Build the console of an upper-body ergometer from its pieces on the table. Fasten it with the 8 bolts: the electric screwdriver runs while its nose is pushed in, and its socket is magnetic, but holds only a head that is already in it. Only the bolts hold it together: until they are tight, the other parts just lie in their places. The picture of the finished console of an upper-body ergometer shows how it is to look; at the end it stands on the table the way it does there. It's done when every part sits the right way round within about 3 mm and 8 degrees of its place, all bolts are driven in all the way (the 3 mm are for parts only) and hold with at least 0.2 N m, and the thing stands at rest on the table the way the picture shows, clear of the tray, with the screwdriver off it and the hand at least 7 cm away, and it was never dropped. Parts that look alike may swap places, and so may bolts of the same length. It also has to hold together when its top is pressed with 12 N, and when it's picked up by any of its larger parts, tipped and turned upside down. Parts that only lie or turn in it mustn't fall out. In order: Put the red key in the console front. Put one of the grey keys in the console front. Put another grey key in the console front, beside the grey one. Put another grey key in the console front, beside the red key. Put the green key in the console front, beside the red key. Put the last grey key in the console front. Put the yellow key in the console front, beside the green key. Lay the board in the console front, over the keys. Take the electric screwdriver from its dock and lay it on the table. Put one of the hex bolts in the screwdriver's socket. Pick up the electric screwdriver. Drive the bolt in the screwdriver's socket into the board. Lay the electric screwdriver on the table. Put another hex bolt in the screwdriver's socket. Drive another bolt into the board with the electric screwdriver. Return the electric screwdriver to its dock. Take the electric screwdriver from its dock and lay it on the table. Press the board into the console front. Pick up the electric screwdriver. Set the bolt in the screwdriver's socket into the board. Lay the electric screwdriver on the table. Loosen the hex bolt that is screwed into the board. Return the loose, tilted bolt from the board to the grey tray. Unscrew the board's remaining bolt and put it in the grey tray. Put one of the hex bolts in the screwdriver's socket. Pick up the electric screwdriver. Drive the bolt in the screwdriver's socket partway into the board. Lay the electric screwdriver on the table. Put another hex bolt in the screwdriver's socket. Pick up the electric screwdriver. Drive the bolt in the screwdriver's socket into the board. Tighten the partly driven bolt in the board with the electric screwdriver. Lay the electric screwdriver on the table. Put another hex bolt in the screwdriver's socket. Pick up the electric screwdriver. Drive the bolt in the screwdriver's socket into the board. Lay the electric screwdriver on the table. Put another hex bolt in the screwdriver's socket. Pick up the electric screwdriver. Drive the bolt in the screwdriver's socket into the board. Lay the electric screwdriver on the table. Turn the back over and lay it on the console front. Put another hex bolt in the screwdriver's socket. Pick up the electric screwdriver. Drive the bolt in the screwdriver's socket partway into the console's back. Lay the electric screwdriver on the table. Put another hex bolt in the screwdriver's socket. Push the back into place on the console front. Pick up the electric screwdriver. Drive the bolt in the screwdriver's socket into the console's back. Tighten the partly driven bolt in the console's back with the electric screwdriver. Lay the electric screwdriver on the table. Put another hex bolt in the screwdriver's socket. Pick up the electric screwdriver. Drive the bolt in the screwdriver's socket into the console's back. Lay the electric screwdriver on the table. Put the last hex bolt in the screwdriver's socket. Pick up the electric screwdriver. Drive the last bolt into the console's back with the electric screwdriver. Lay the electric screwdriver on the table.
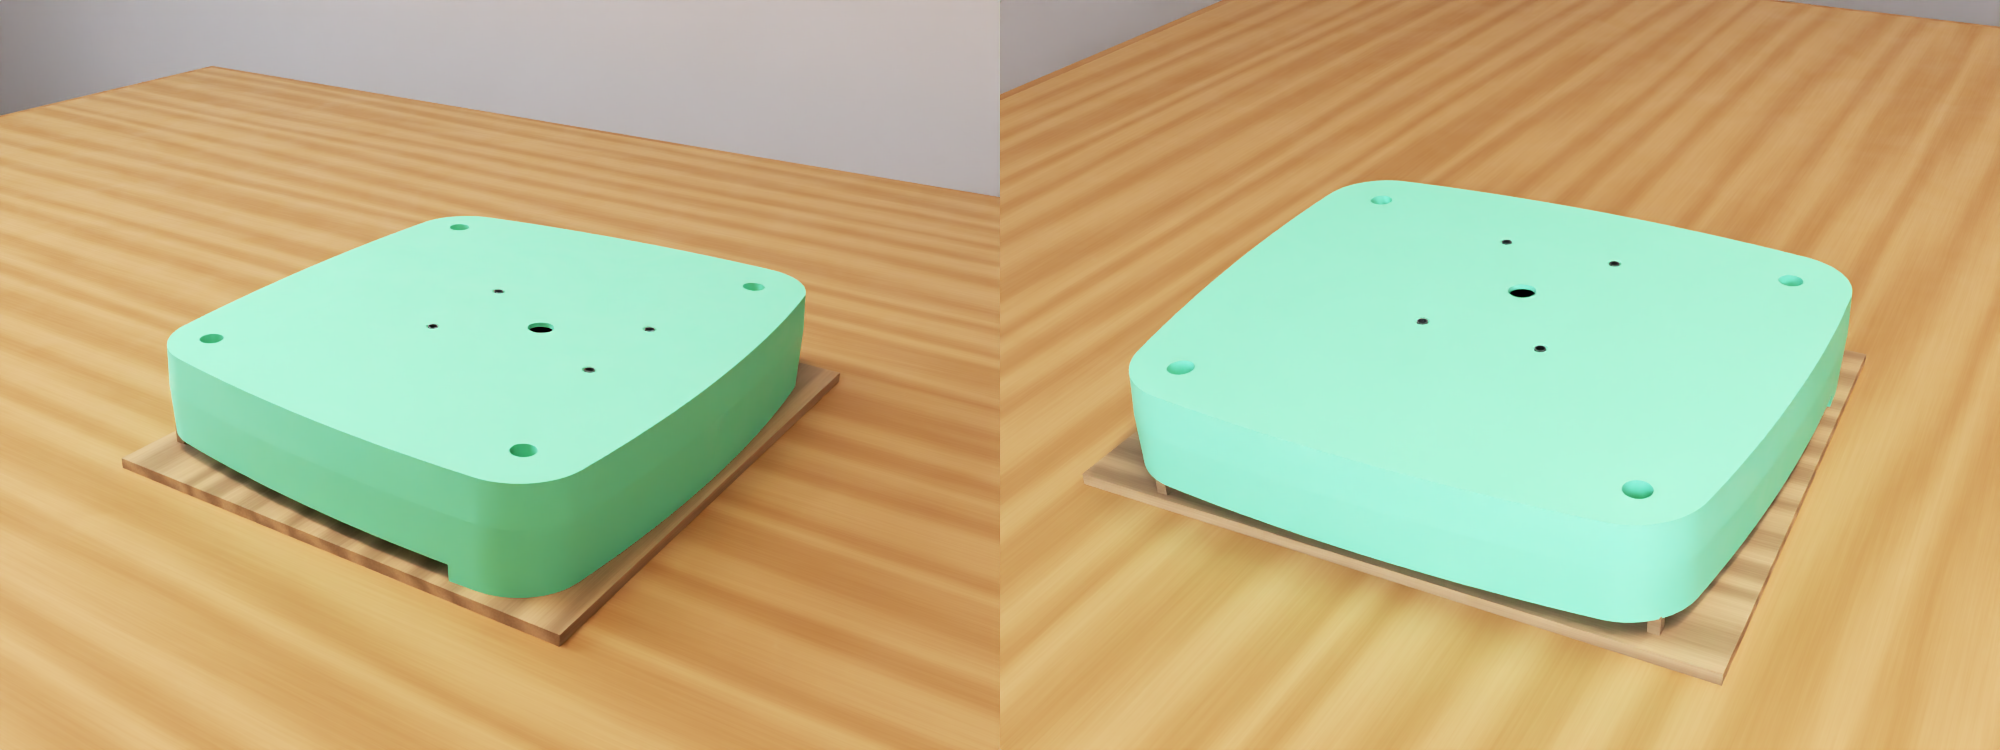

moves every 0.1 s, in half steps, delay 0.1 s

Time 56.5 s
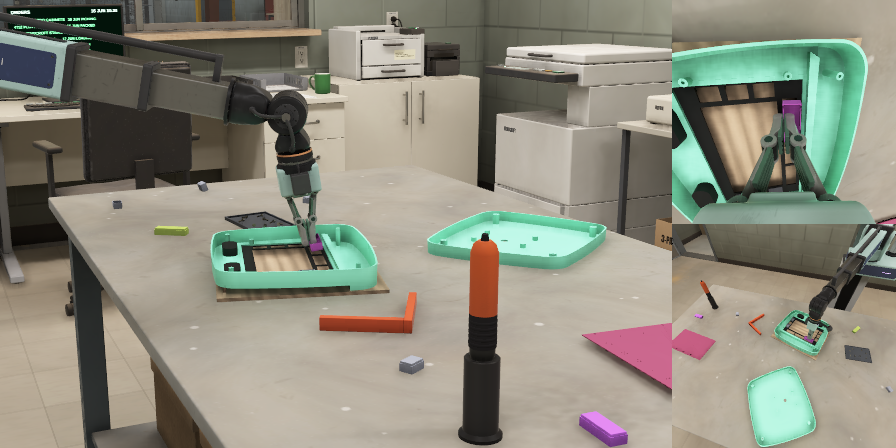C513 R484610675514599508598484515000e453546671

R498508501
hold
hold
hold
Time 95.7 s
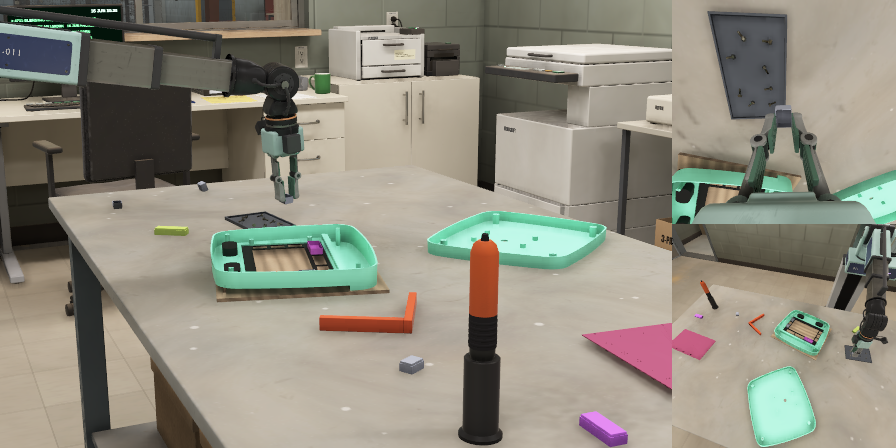C513 R470602735505599511580489559019e446539722

R485492379501432491500
R485492379501430491500
R483494380500430489500
R479494381498430490500
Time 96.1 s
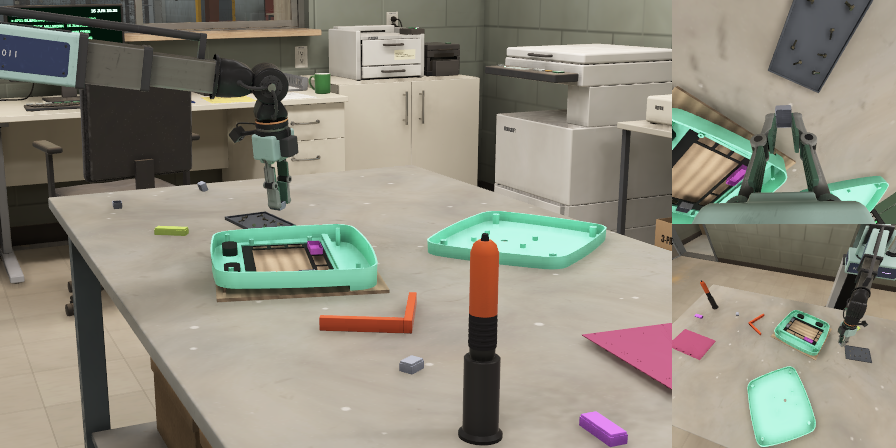C513 R468601714506599514549485586019e442538702

R478492382497432488500
R478492382497432488500
R479496390497436488500
R484508414499450492500
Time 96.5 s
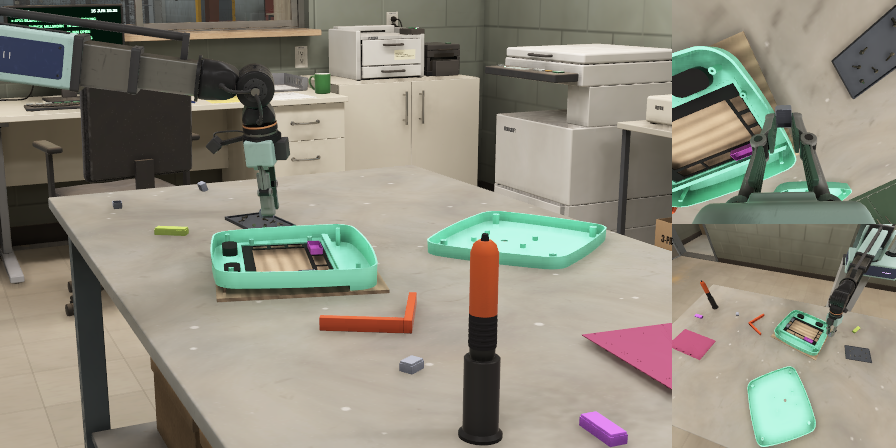C513 R465599693507598517509482598019e437537683

R488520442498466494500
R494530468499480496500
R498532484
R500522494
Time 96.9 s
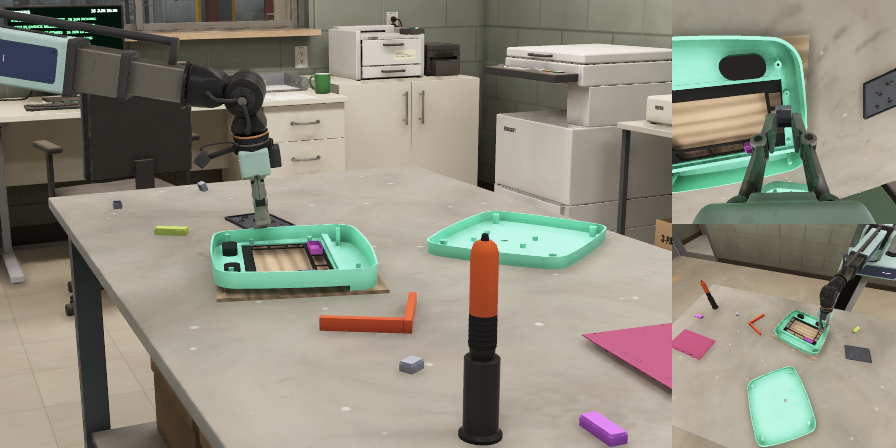C513 R463601681508598518486483597019e434539673

hold
hold
hold
hold
hold
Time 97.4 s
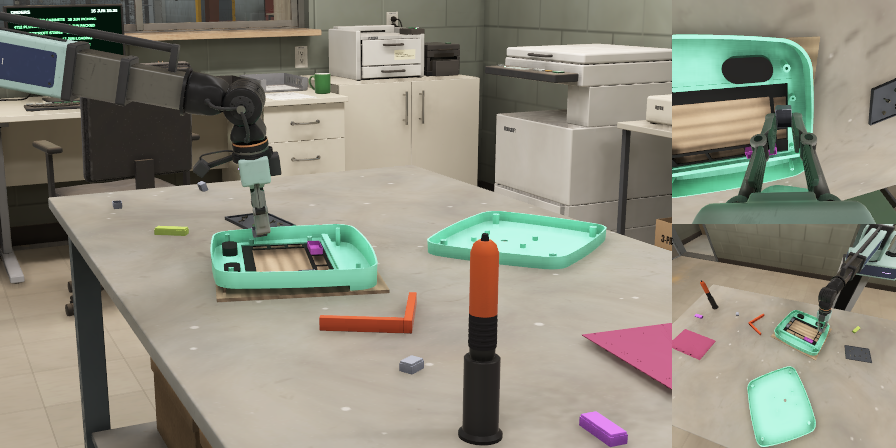C513 R463605680508598518483483597019e434542672

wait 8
R500502500
R500508500
R502518499501500502500
R502522499
R502522499
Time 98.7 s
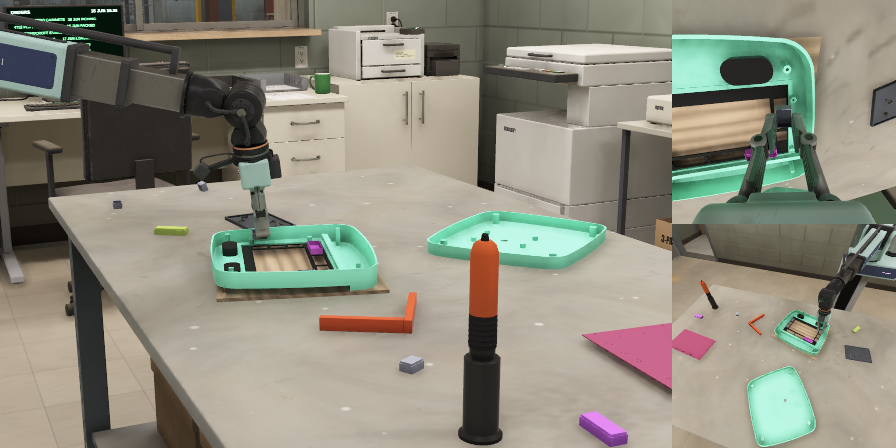C513 R463607680507598518483483597019e434543672

R500518500
R498514501
R499510498
hold
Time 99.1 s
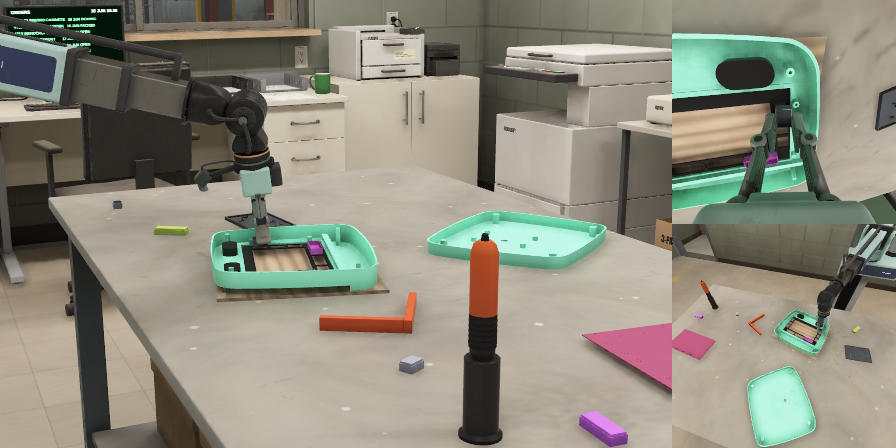C513 R463610680507598518483483597019e435545672

hold
R499502498
hold
R499502496
R499500496
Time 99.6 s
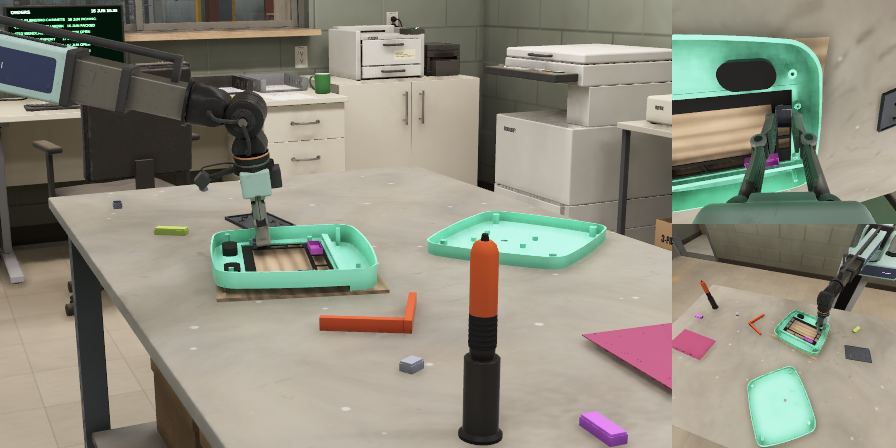C513 R463610679507598518483483597019e435546671

R497500497
R497502499495500504500
R500502500488500507500
R503504501480500510500
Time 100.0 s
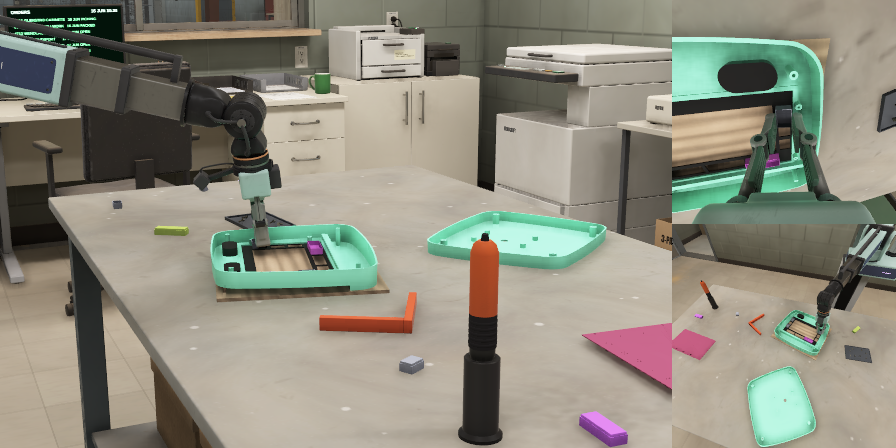C513 R463610679507598518483483597019e434546671

R503504501478500511500
R503506501478500511500
R503506503482500509500
hold
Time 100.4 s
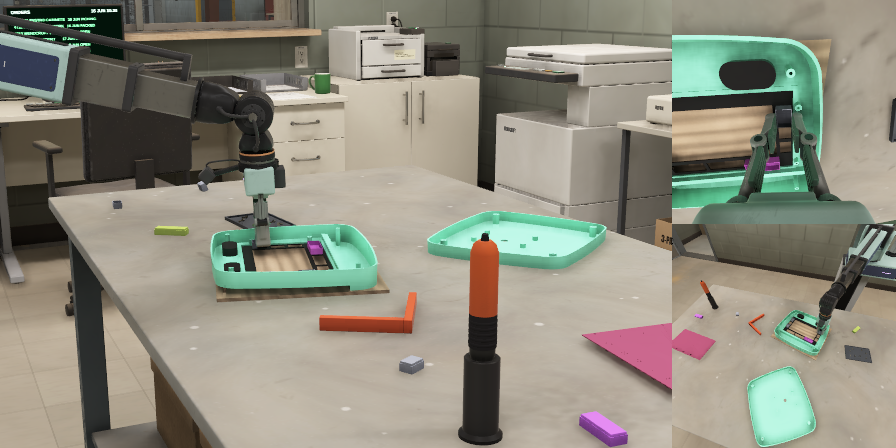C513 R463611679501600507484493599019e438546677

R500504500494500502500
R500504500
hold
hold
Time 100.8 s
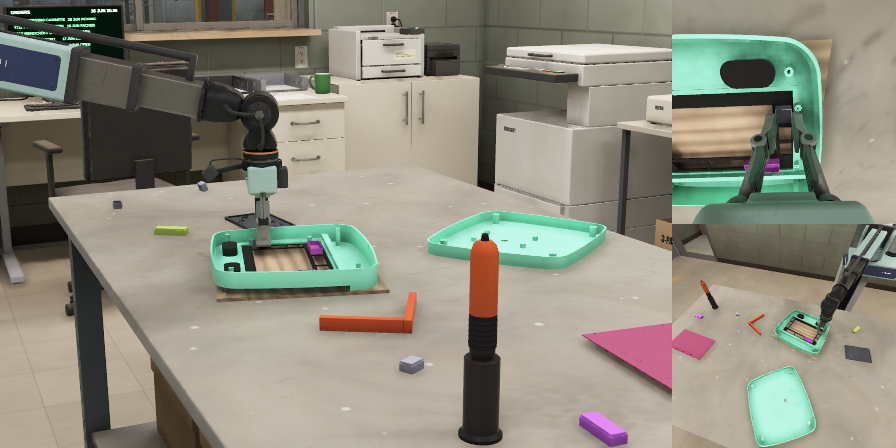C513 R463611680498600502485498599019e440546680

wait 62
R500504500500500500515
R500504500500500500509
hold
hold
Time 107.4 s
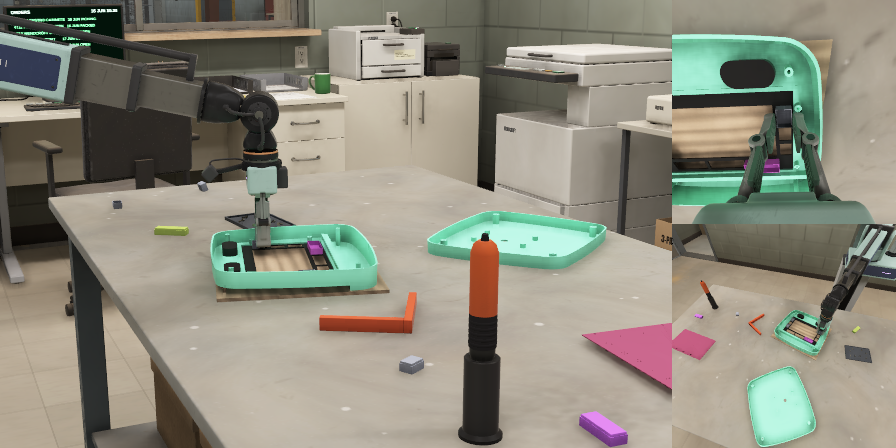C513 R463611680498600501485498599022e440546680

hold
hold
R500498500
R500484500
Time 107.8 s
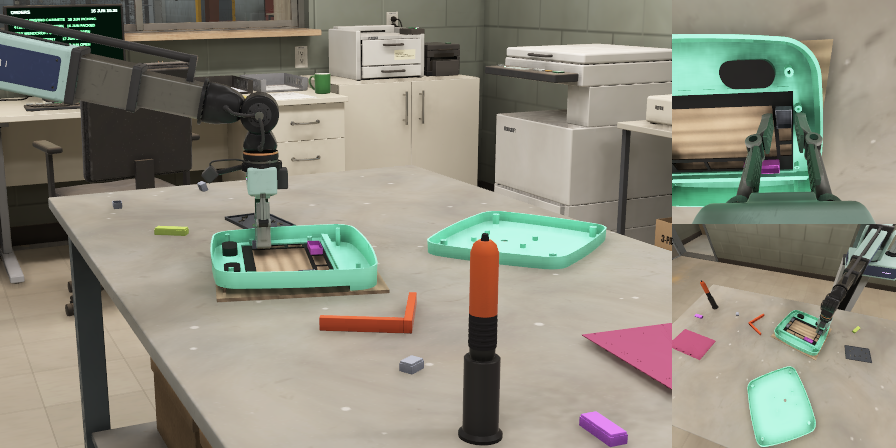C513 R463611680498600501485498599028e440547680

R501464502
R495446508500504500500
R484438519499508498500
R459454544495518493500
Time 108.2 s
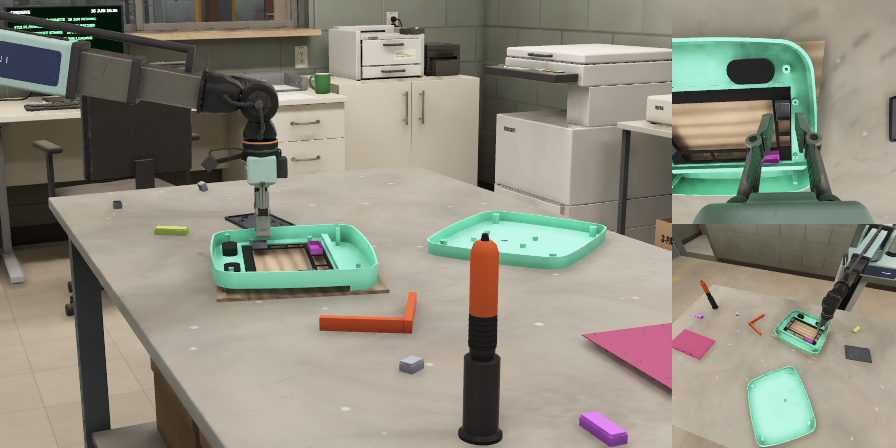C513 R463607680498600502485498599028e440542680

R437478570494528490504
R419498590492536486500
R414506598492540486500
R412508599492540486500
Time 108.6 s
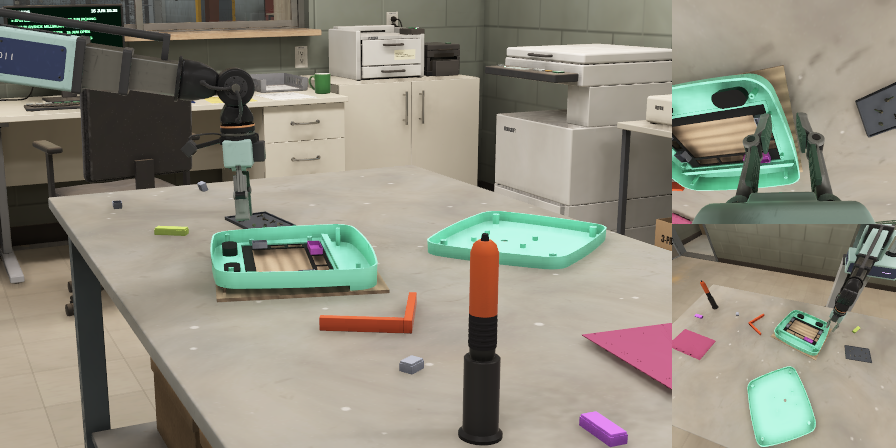C513 R452601692504600497502503600032e428538690

R412510599492540486500
R413510596492540486500
R413510596492540486503
R413508596494542485503
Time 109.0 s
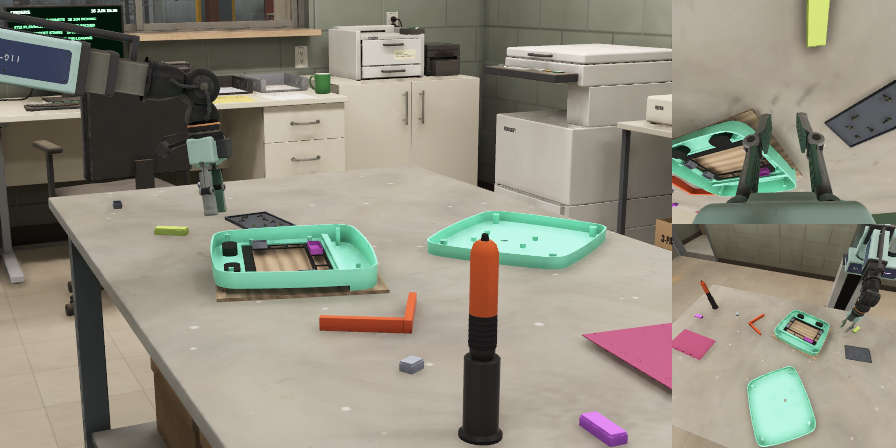C513 R438603707510599491524507597032e410539707

R411508597494542485503
R411506597494540485496
R412506599492540486500
R413506601492540486500
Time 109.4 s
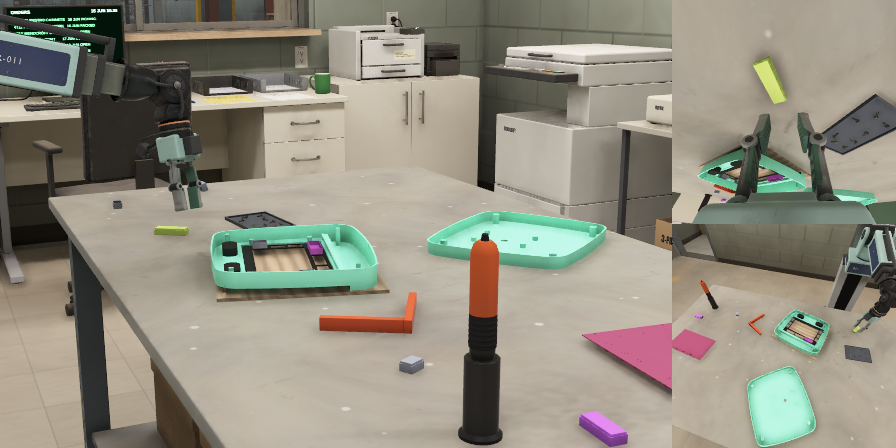C513 R423604724516597483547508588035e394541724

R413510601492542486500
R410510600494542485500
R410508600495542487500
R408508600495540487500
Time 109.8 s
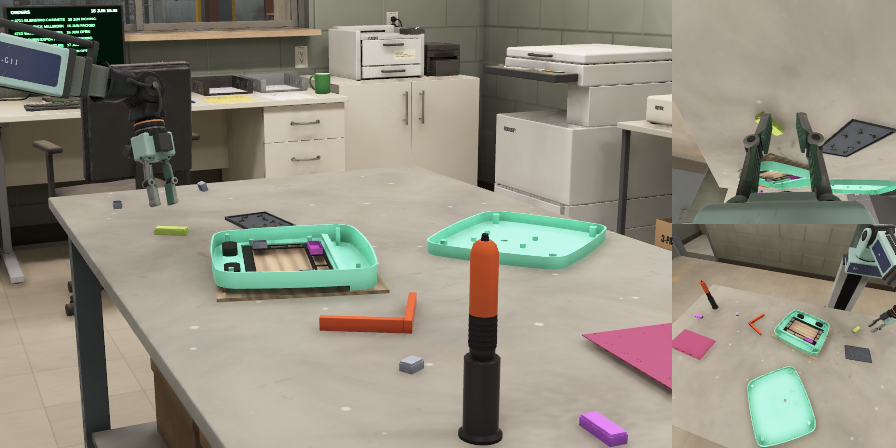C513 R405606743519594472570507571032e380543742

R407508598493540488505
R407508597493540488500
R408508594493542488500
R419512585494538490500
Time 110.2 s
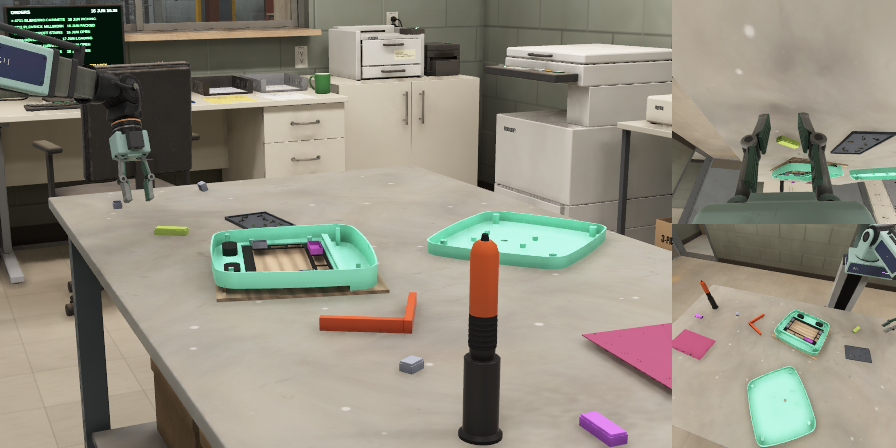C513 R389607760519591463585503552037e368546761

R433520571494530491497
R458528546498520494500
R478534526
R493526509
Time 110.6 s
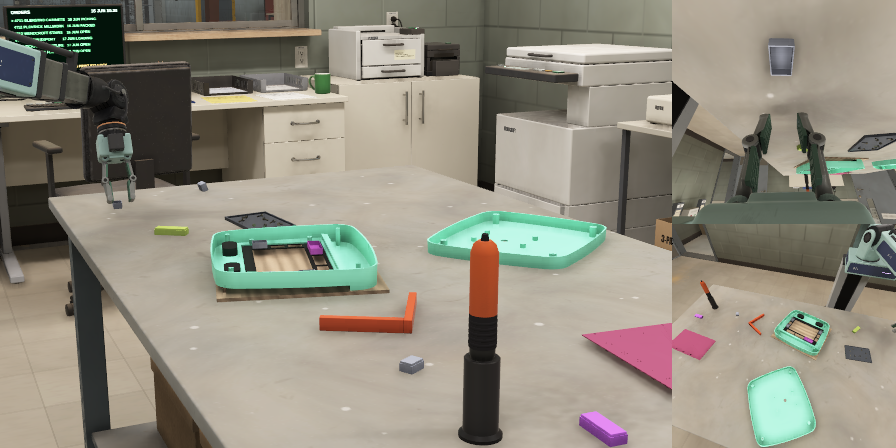C513 R378611771517589457593499537033e359550776

R497514503500502500500
hold
hold
hold
hold
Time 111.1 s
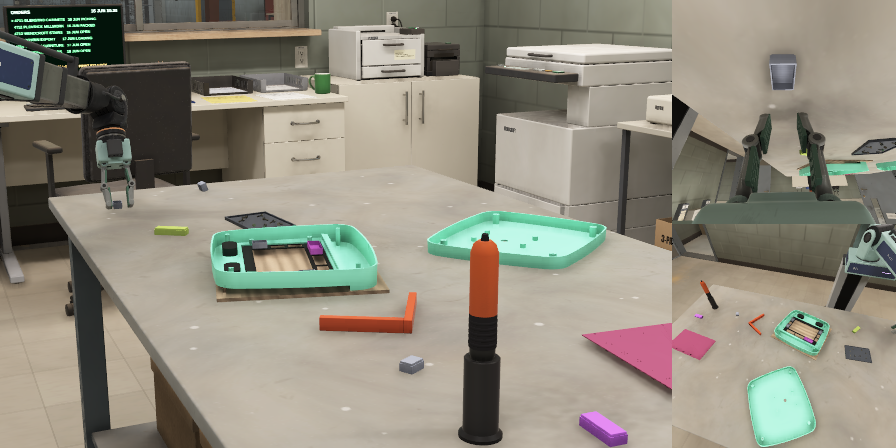C513 R378613772517589457593499535033e359553777

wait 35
R501492502501496502500
R501482504500490504500
R500480504499476513500
R497486508499458524500
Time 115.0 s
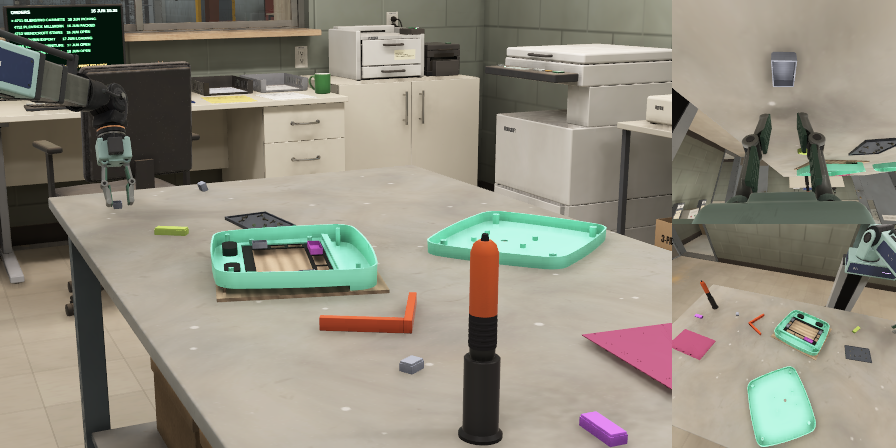C513 R378611772517589458592501539033e359552777

R495494510499446530500
R495498510500438532500
R497500510499436530500
R495502510501436530500
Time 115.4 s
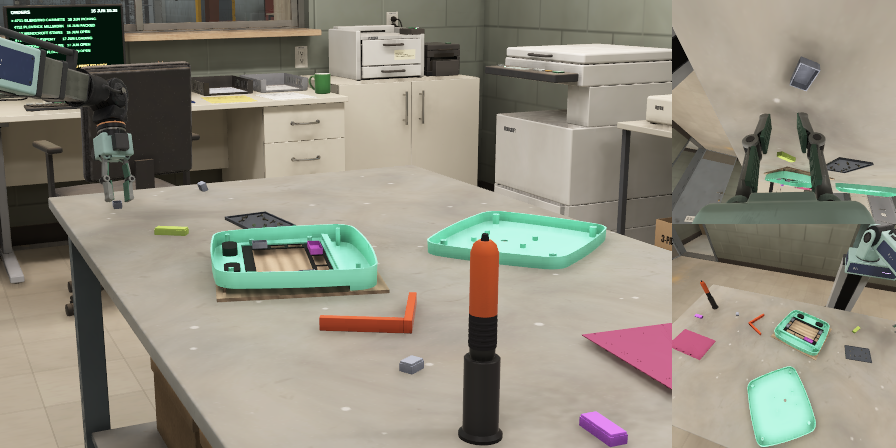C513 R377610773514592462574515566033e359549776

R496502512501436530500
R496500512501434530500
R496500512502434527500
R495500510502434527500
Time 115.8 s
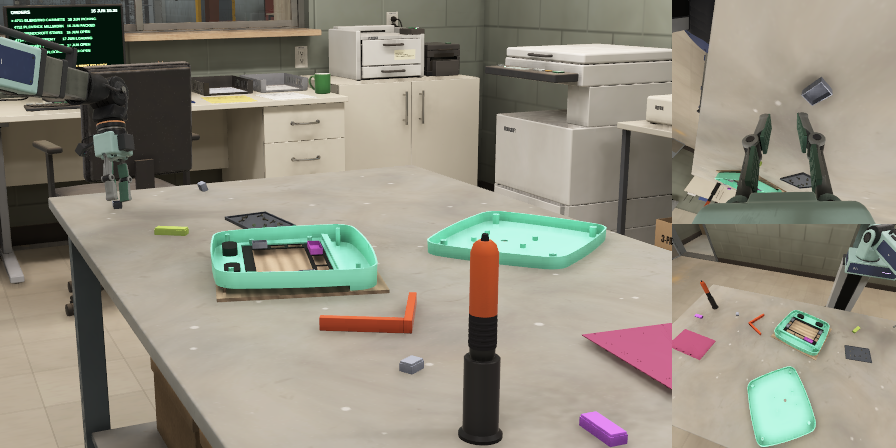C513 R376610775511594468539525589033e360548775

R497500510501434525500
R497500510503432525500
R495500510503432525500
R495498510502432523500
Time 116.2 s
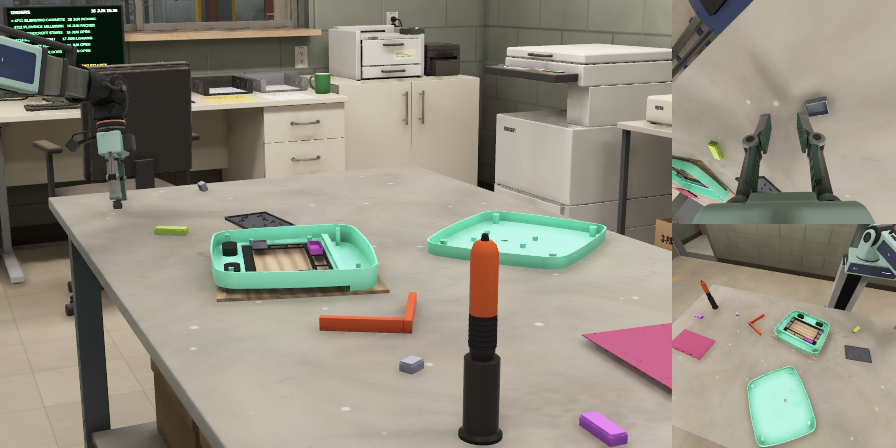C513 R376610776509596474497526597033e360547774

R496500512504432522500
R496500512504432520500
R496500512505432519500
R496500512505430517500
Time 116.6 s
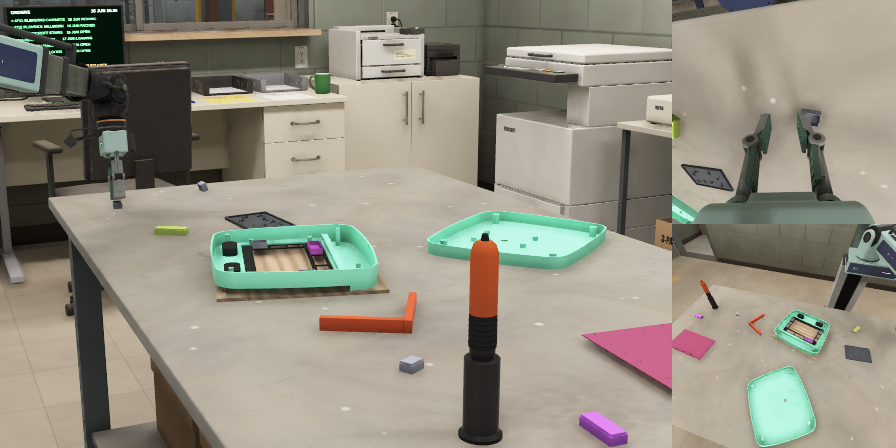C513 R376610778506598480456521587033e360546772

R496500512505430517500
R496502512506430515500
R496502512506430515500
R497500510505430513500
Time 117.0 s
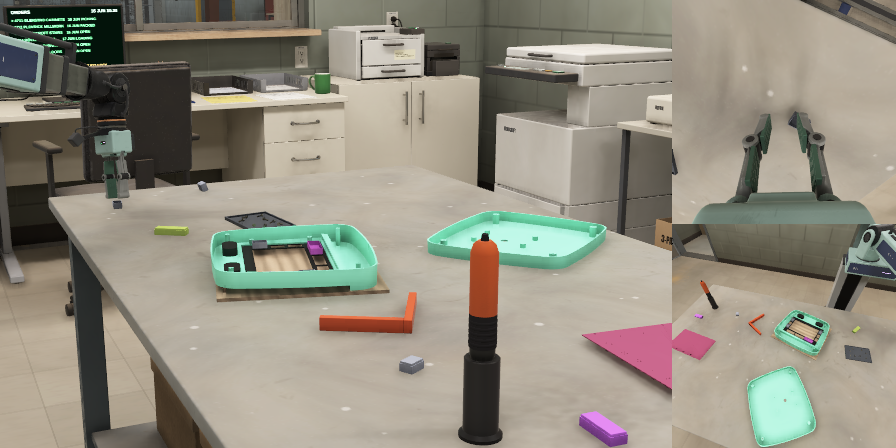C513 R376610781503599485422512562033e361545771

R496500512507430512500
R496500512507430512500
R495500510508430510500
R497500510508430510500
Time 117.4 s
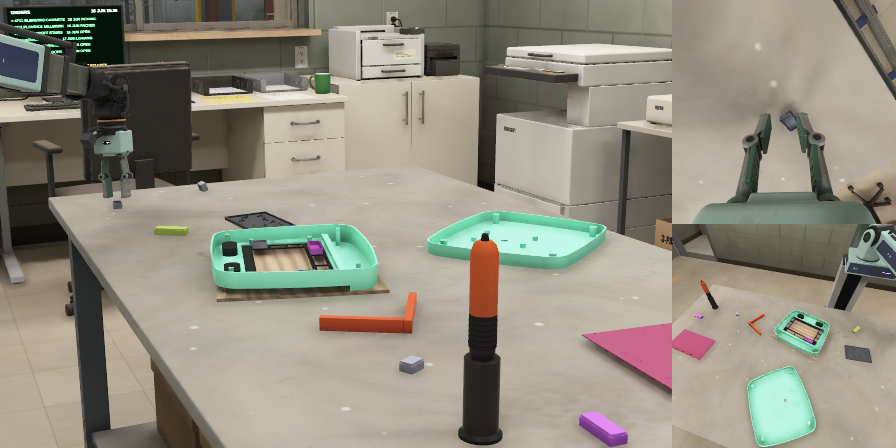C513 R375610783501600490403503525033e361545770

R497500510509430507500
R497502510509430507500
R497506510508442505500
R497512508505458502500
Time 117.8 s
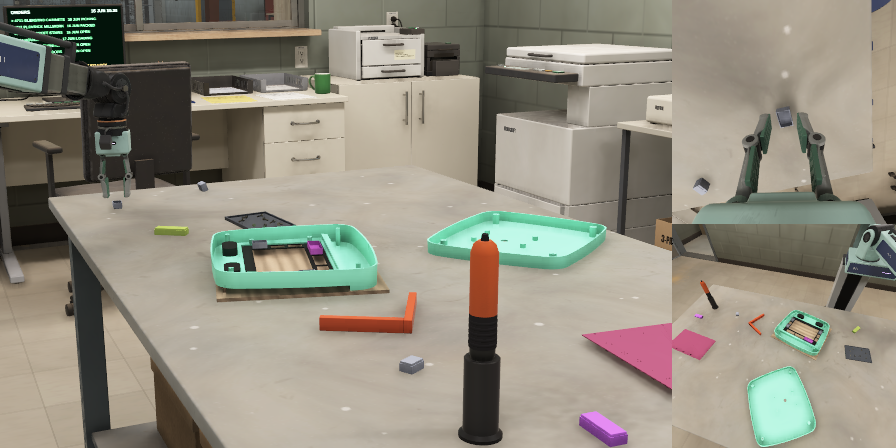C513 R375610785499600497401499483033e362545768

R498518505503476501500
R497524503
R498520501
R500512500500500500482
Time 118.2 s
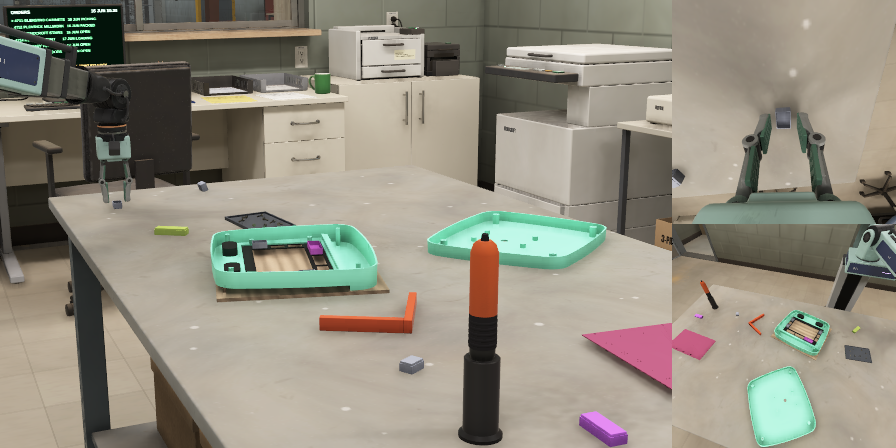C513 R375613786499600498405498469033e362547767

R500504500500500500500
hold
hold
hold
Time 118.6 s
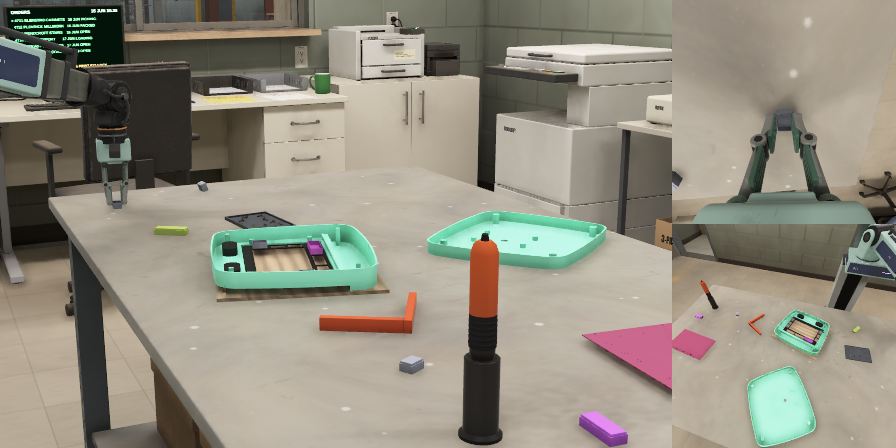C513 R375614786499600498405498469019e362548767

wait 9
R500492500
R501474497
R508460488500504500500
R521454472503512501500
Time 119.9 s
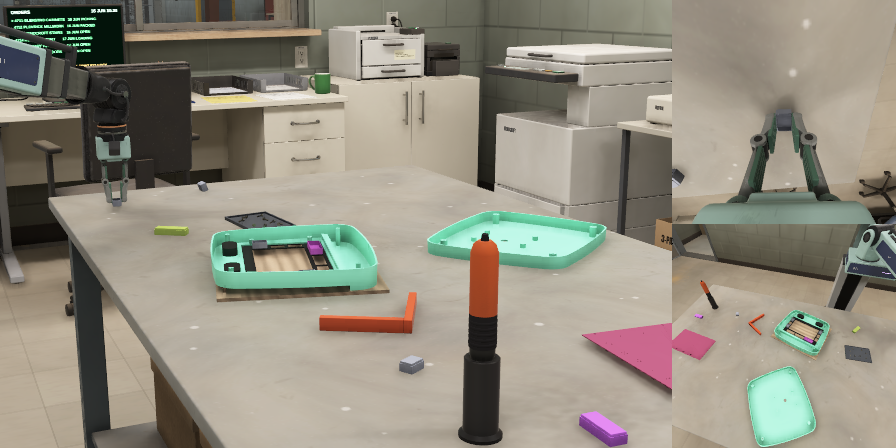C513 R375612786499600498405498469019e362547767

R543462451503522501500
R565476430505532502500
R578486414505538502500
R583494405504542500500
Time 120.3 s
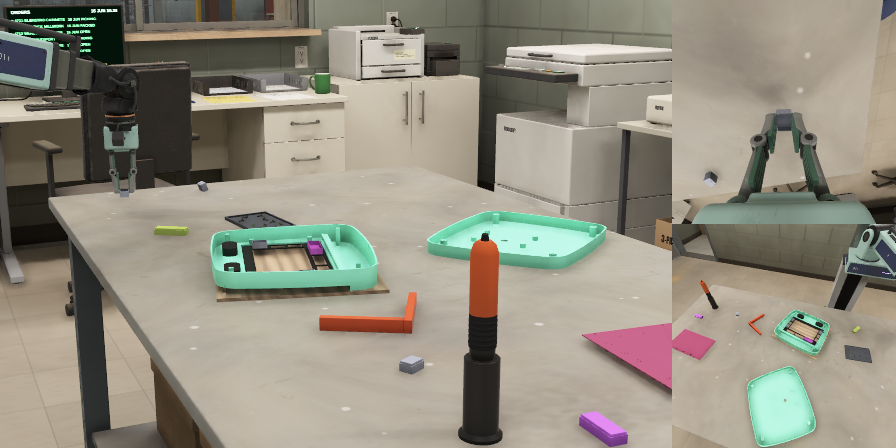C513 R383606777497600501402498483019e367541760

R584496403504544500500
R587494404504544500500
R587494404504544500500
R586494406503544501500
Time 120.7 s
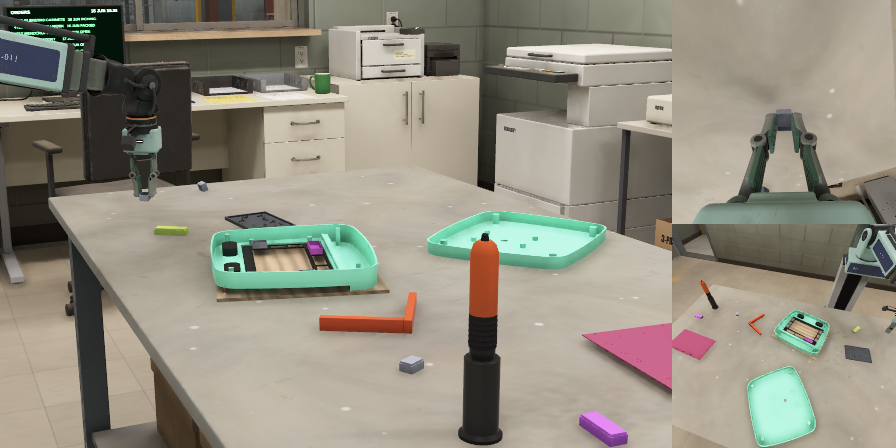C513 R398605761497600505400496508019e379540744

R587494408503544501500
R586492406503546501500
R586492406504544500500
R585492405504544500500
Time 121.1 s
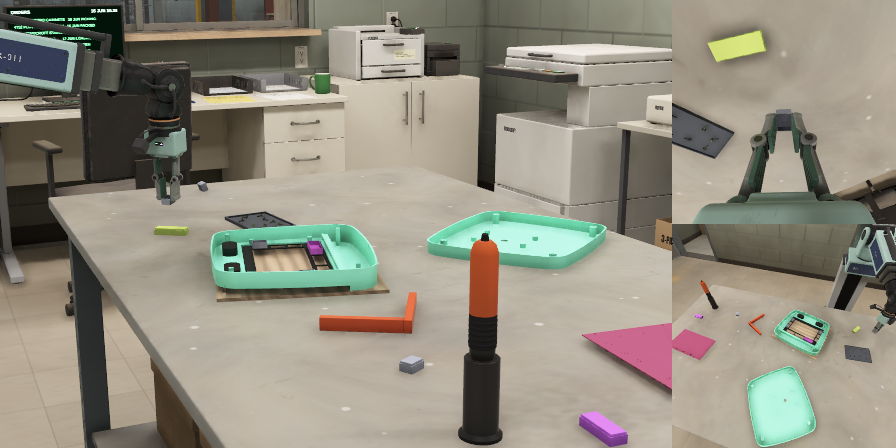C513 R412604745497600508406495535019e391539730

R586492406504544500500
R585492405503544501500
R583492405503544501500
R583492405505544502500
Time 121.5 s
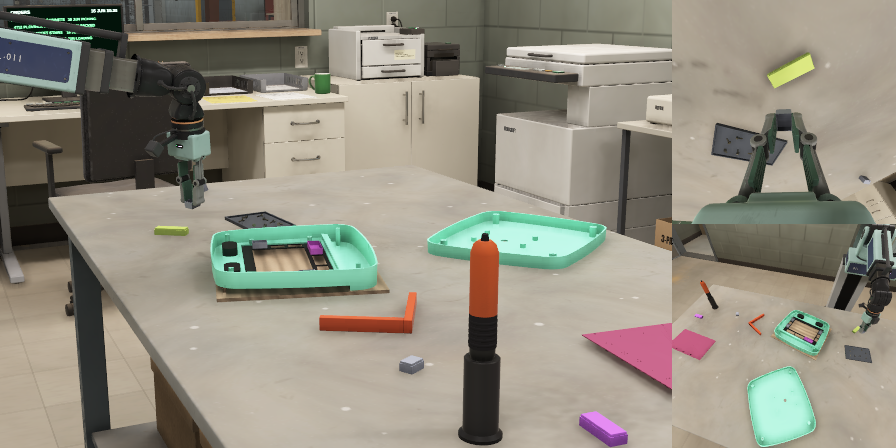C513 R427602728499599512419492558019e402538716

R583494405505544502500
R584494403504544500500
R584496401503544501500
R586494400504544500500
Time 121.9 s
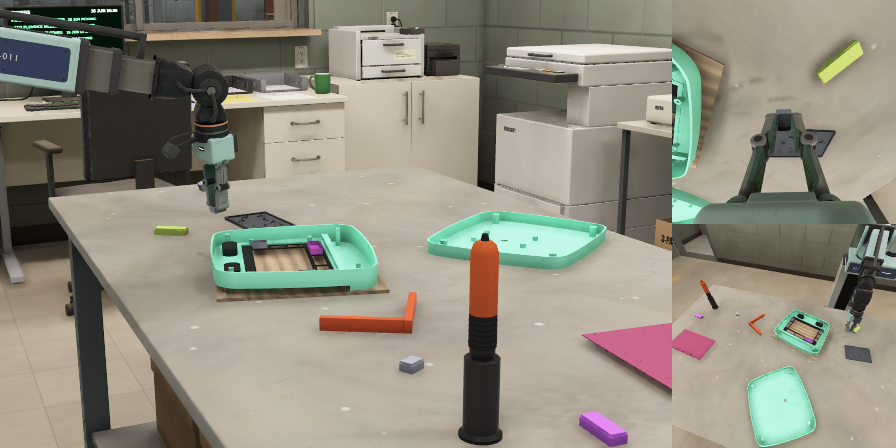C513 R440601714500599515434489575019e415538701

R588494401504546500500
R588494401504546500500
R586494402503544501500
R585494405503542501500
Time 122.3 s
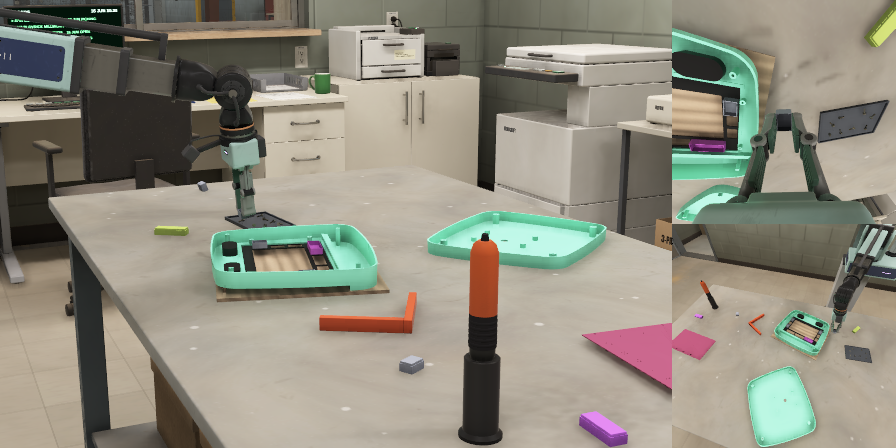C513 R456600695504598517460486591019e427537687

R572502416503538501500
R555514438503530501500
R534526461503520501500
R519534482
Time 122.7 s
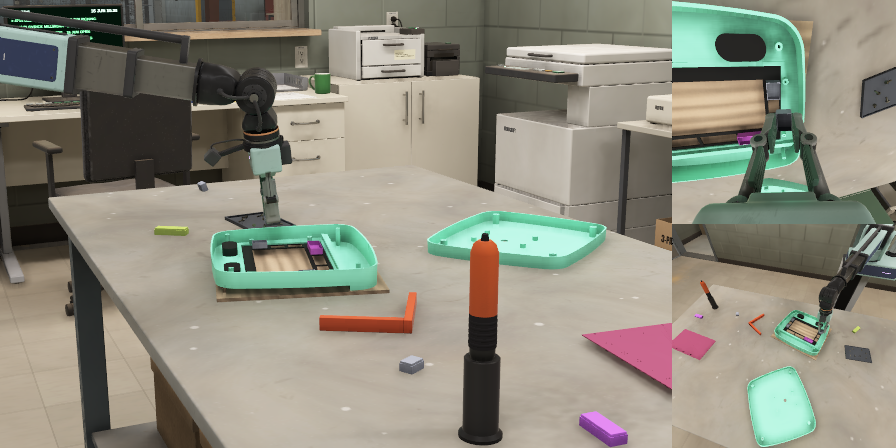C513 R468601682507598518480483597019e439538674

R508530493
hold
hold
hold
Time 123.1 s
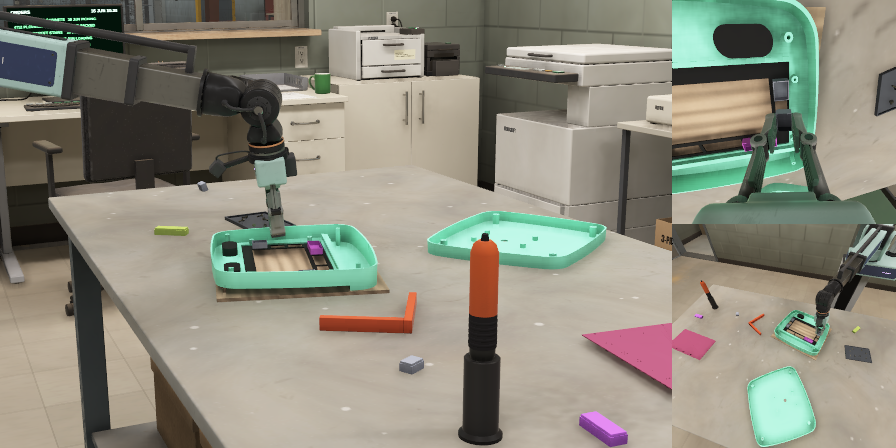C513 R470605680507598519483483597019e441542672

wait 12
R500506500
R500514500
R500520500499500503500
R499520503
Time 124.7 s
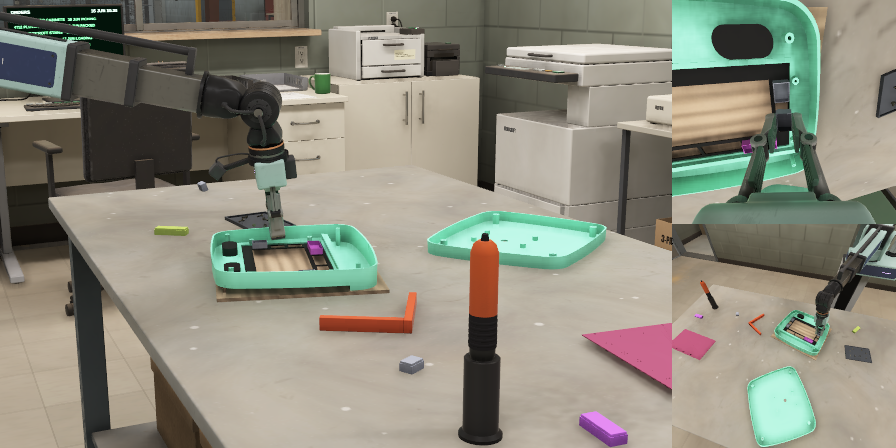C513 R470607680507598518483483597019e441543672

R499516503
R499514503
R500510500
R500508500
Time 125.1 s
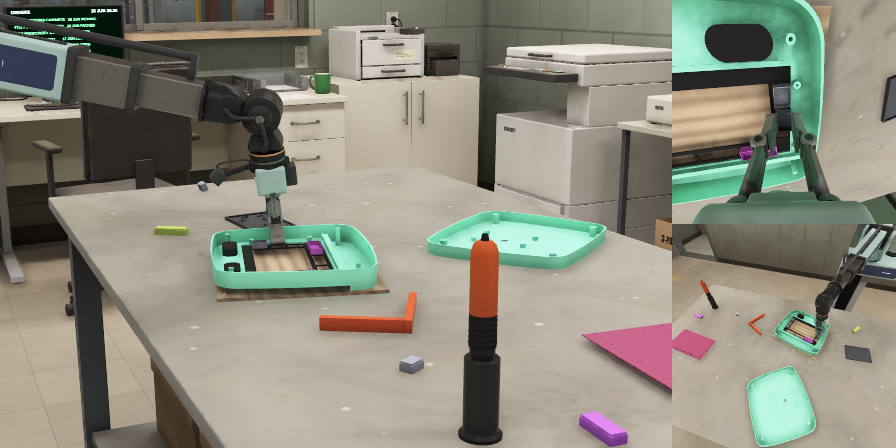C513 R470610681506598518483483597019e442546673

hold
hold
R499500498
R499500496
hold
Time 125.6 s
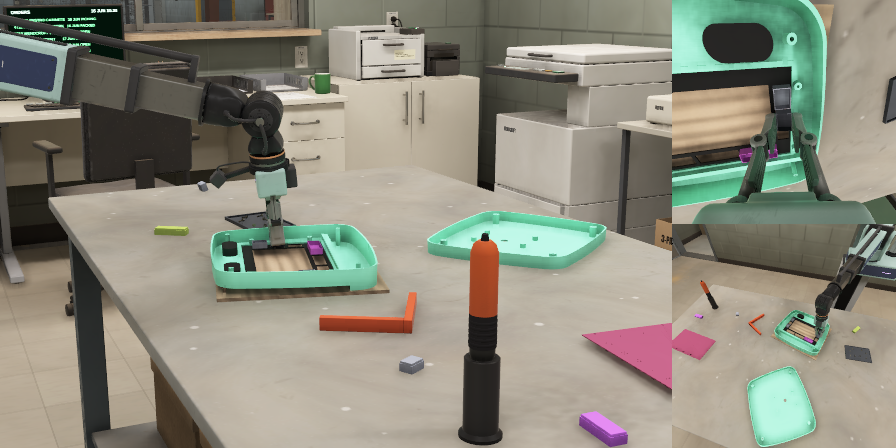C513 R470610680506598518483483597019e442546673

R497500497
R497502499496500501500
R500502500491500504500
R501504502484500508500
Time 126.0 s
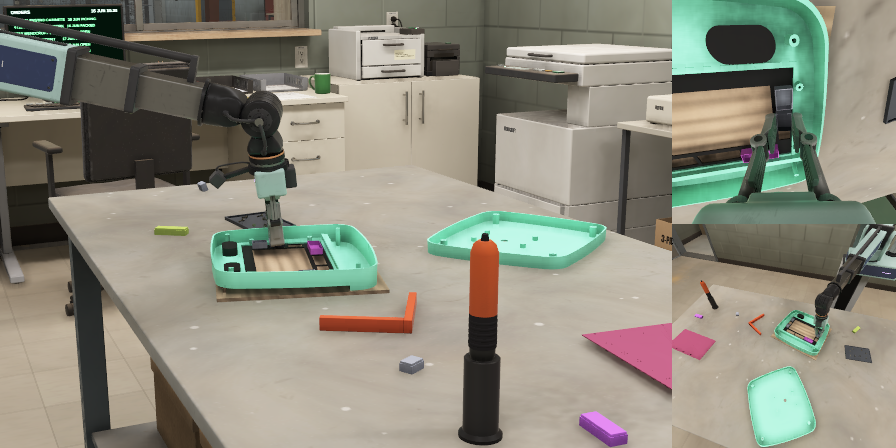C513 R469610680506598518483483597019e441546672

R501504504478502511500
R502506506478502511500
R502506506480502510500
R501504504488500507500
